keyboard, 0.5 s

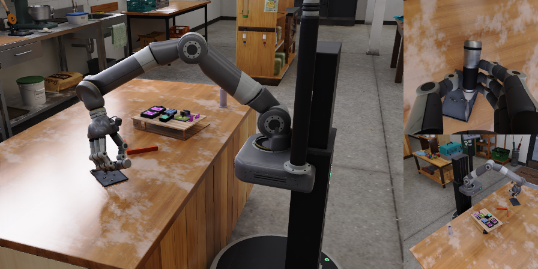R -327 672 1315, 28 90 -33, -62 -9 -78, 28, tips 0 -27 175, 30 24 178, 0 24 178, -30 23 178. Base. Camera 751, -1 39 92, 100 2 0

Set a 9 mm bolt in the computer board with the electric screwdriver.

> d2 f1 w2 k11 e7 j8 x15
